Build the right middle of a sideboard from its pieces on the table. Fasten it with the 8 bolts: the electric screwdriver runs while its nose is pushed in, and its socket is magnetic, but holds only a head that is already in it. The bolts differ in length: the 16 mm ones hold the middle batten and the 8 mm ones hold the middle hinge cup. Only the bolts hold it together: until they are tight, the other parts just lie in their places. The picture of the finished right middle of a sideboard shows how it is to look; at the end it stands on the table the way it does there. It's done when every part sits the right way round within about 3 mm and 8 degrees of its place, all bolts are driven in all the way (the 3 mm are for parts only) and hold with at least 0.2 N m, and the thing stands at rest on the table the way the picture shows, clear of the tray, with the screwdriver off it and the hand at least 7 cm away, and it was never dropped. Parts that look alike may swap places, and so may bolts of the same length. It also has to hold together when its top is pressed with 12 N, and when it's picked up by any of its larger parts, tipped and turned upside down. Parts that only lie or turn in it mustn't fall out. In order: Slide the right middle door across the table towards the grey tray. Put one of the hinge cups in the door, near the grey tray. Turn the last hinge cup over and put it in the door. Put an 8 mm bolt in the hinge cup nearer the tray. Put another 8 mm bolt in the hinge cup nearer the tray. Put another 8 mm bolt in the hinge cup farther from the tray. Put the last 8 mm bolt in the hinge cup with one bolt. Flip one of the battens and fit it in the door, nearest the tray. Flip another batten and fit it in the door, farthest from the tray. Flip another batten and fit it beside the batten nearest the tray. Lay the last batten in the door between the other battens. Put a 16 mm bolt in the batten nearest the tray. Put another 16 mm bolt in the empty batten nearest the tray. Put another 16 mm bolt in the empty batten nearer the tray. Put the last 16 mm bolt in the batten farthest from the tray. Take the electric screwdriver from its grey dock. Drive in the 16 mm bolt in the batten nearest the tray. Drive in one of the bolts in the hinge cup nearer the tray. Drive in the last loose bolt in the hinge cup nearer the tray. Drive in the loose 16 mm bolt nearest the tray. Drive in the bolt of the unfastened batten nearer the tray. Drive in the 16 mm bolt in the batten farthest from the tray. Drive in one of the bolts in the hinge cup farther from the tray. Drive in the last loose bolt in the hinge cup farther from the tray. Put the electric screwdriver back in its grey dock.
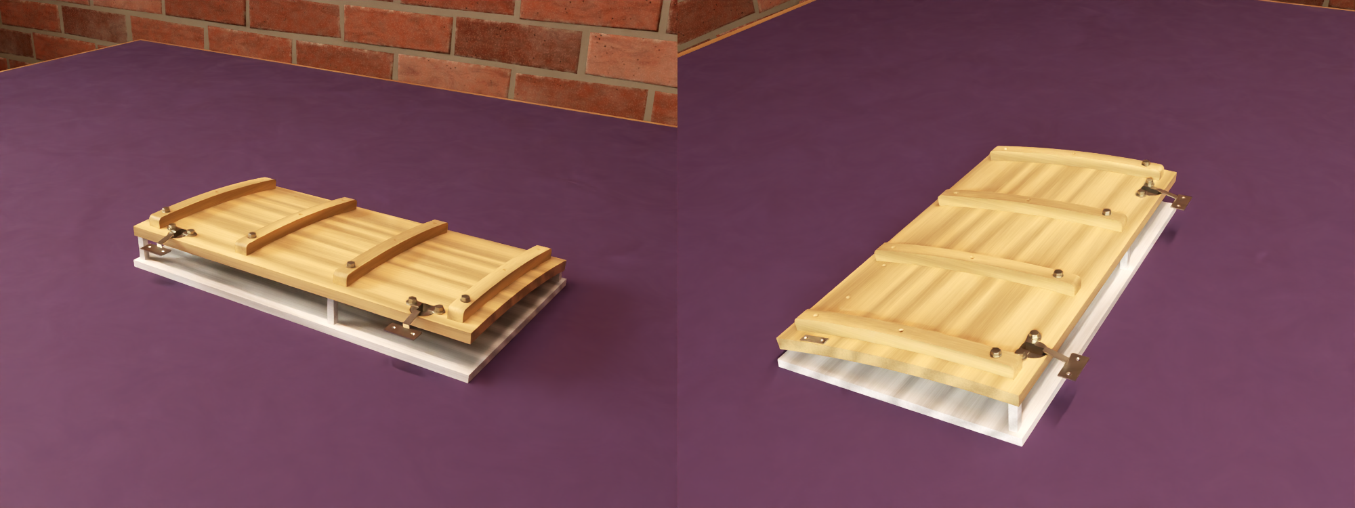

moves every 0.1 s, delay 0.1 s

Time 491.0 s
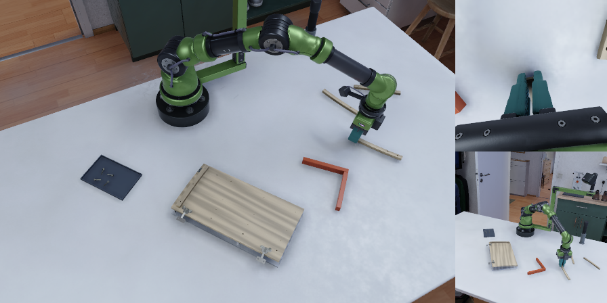C554 R592737435493600505555499584011e526651447

R484480488504513496500
R477481483506518493500
R471483478508522489500
R467486475509525486500
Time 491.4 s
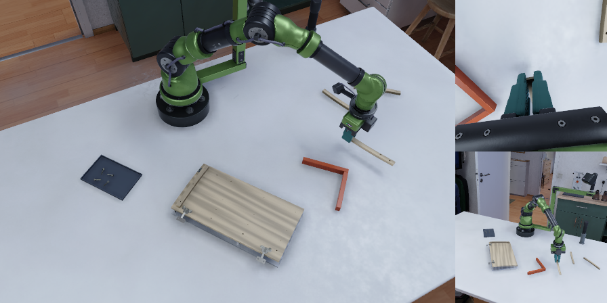C554 R582729428507599514574485566011e512637441

R466489471509527484500
R466492469508528483500
R466495468506527482500
R468497469503525482500
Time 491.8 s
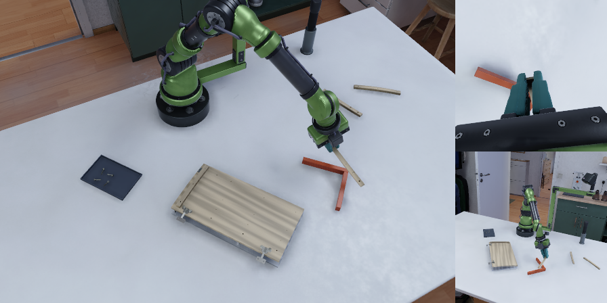C554 R567726415540591515586458528011e491625435

R472498472501522484500
R475498475500520486500
R477500476499518488500
R478503478498516489500
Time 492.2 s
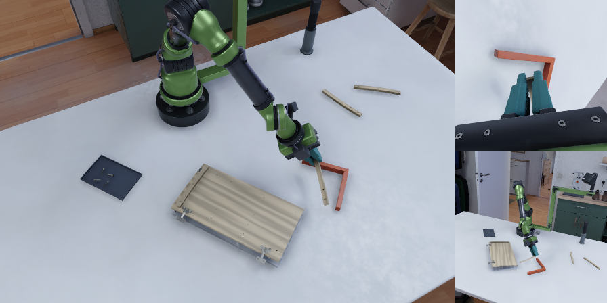C554 R555725404561579499579439502011e472623428

R478504480498515490500
R478502480498515490500
R477503477496516488500e429554463
R474504473494517487500
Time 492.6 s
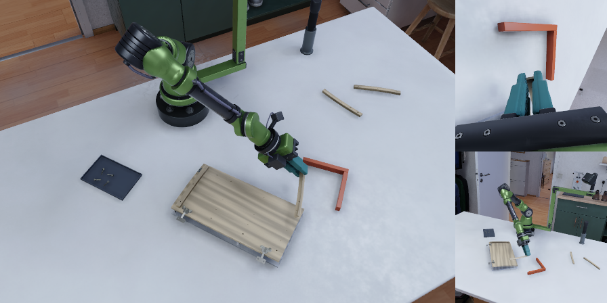C554 R545727395571568480567427488011e443640411

R478505475494515488500e444564481
R483508481496511491500
R490509488497507495500
R495508493498503498500
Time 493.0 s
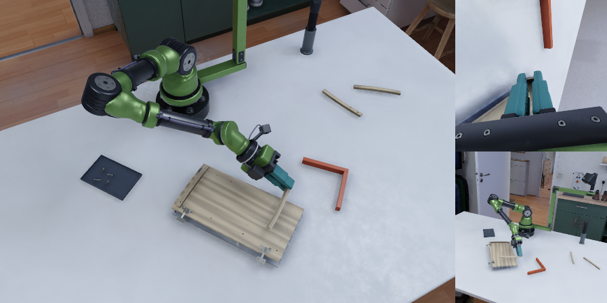C554 R538730386574556463553417483011e425663406

hold
hold
R500501500500500500500
hold
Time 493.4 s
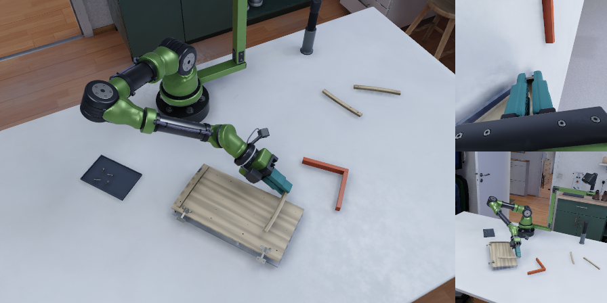C554 R537731385574555462553417483011e424665406

R500500500
hold
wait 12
R500501500
R500504500
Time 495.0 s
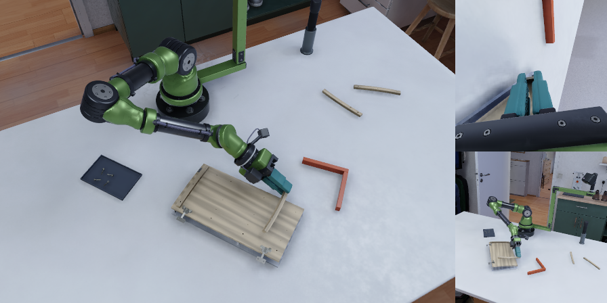C554 R537731386575555462553417483011e424665406

R501507500
R501507500
R500505500500501500500
hold
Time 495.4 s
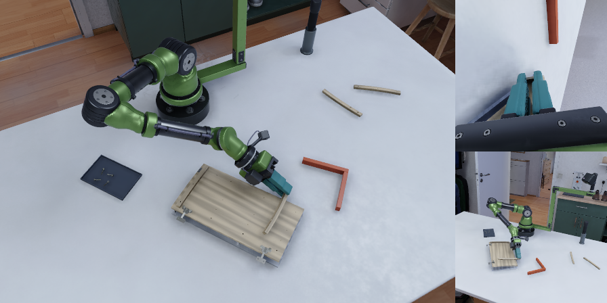C554 R537734385574555462553417483011e424668405

R500501501
hold
hold
R500500500500500500516
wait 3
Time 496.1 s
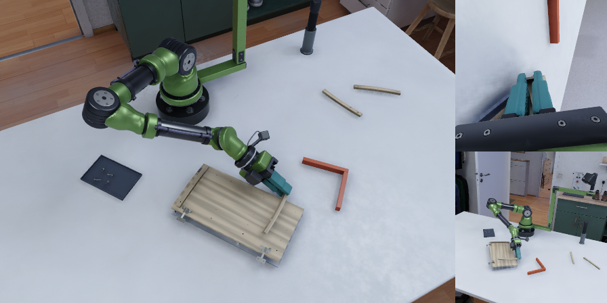C554 R537734386574555461553417483011e424669404

hold
hold
hold
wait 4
Re513475501
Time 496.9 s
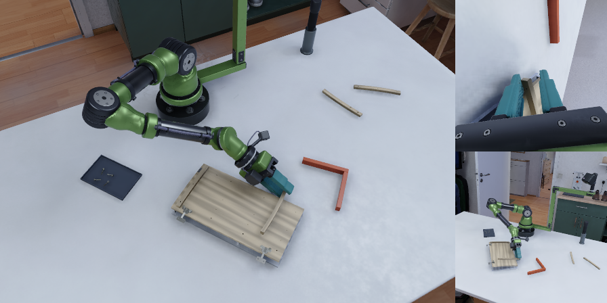C554 R537734386574555462553417483027e424669404

hold
hold
hold
hold
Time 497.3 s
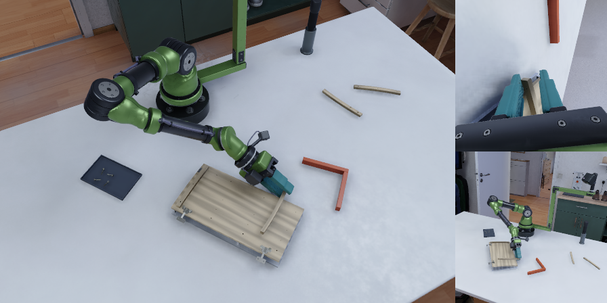C554 R537734386574555462553417483027e428663405

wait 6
R499499501
R499498502
R498494503
R496491504500500500505e498485507
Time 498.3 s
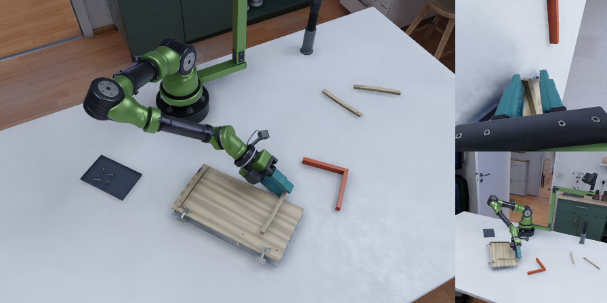C554 R537733386574555462553417483027e427661406

R494486503501500502500
R494480499502501505508
R493481494504502509500
R493485489505503512500
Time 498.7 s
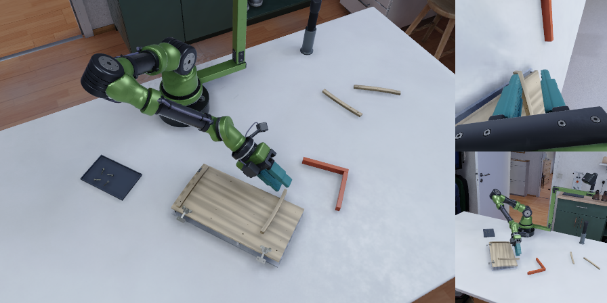C554 R534725386569562462559422479035e432643414

R493487485506503514500
R494489486506503513509
R496491489504503510500
R497496491503502508500
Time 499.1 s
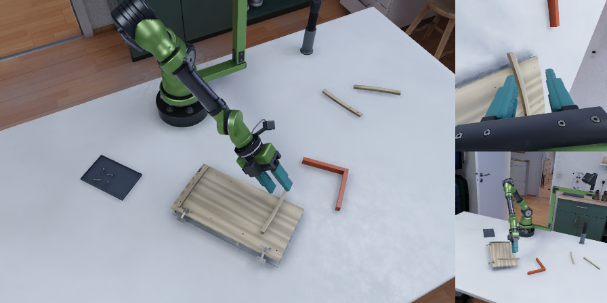C554 R531721380554576465571436470044e455621431

R496497491503502507500
R496496491503502507500
R496496491503502507500
R496497491503503507500
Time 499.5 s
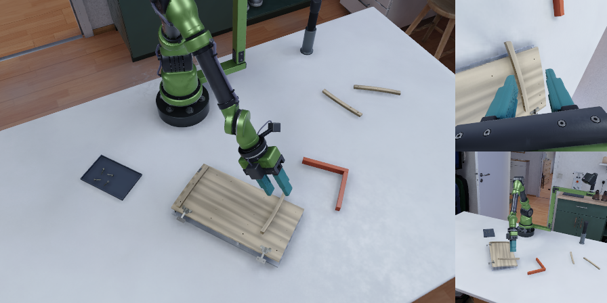C554 R530719377545583468576445465044e471617440

R495497491503503508500
R495497491503502508508
R493499484507504514500
R488500473512506522500
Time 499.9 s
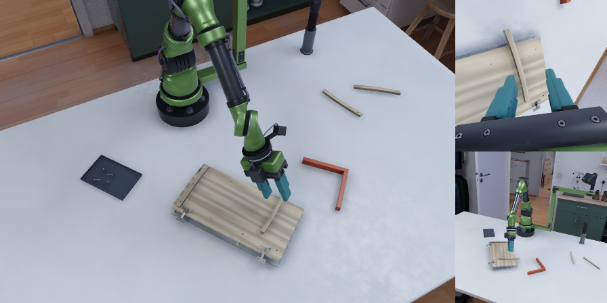C554 R527718371531591473581460458051e480618441

R486501471512507525506
R487503475510507522500
R491505483508505515500
R494505490505503509500
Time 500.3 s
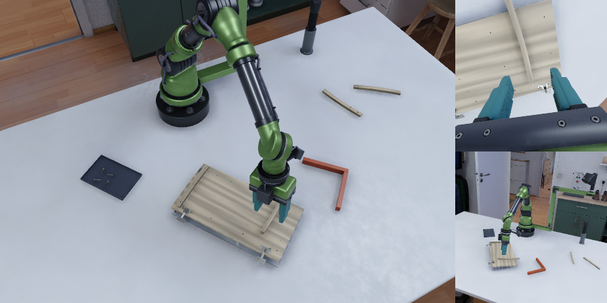C554 R522719361498599487584494446057e494628432

R497504495502501505500
hold
R500501500500500500504
R500500500
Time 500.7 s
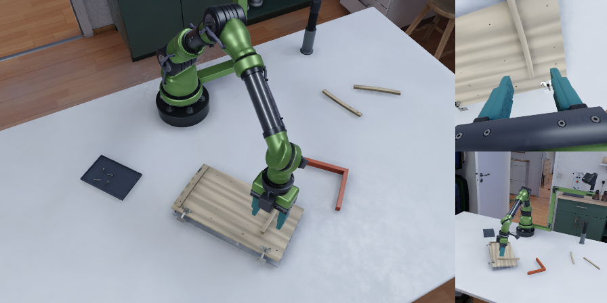C554 R521720359494599489583499445057e496630430

hold
R500500500500500499497
hold
hold
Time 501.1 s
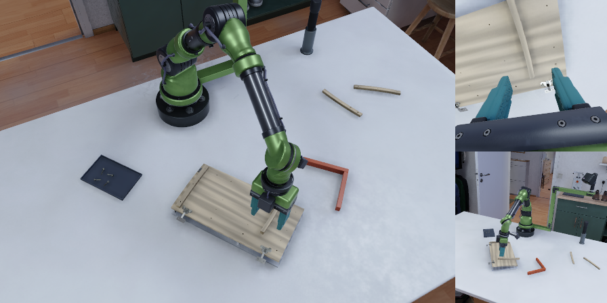C554 R521720359495599489583499445061e495630430

hold
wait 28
R500500500500500500490
R499503499
R498507497500500501471
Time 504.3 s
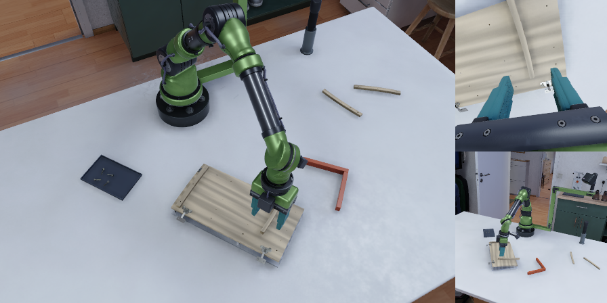C554 R521720359495599489583498445058e495630430

R496511494
R495515492500499500470
R496517493
R496517495
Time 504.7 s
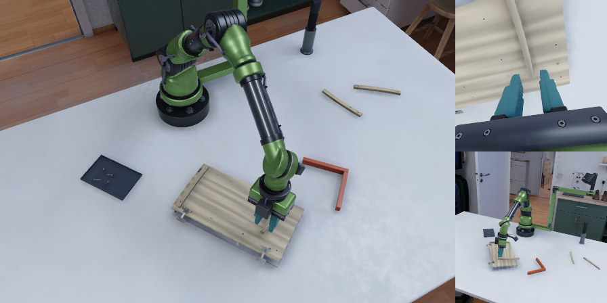C554 R519725357494599490584499445019e496634426

R498513497
R499510499
R500506500
R500502500500500500480
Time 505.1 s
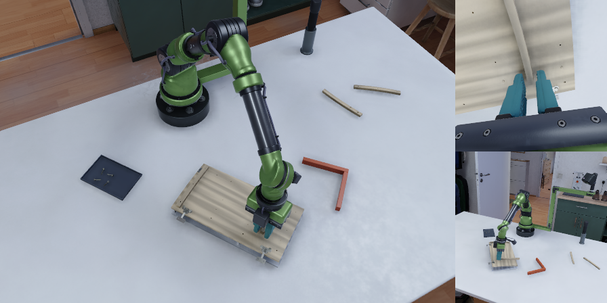C554 R519731356494599490584499445019e497636425

hold
hold
hold
hold
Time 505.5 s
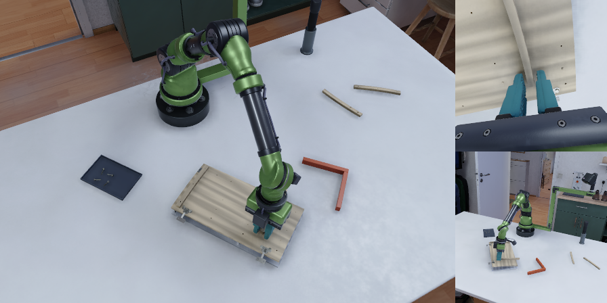C554 R519731355494599490584499445009e497636424

hold
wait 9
R500498500
R499494500500500499500
R496489499498499496500
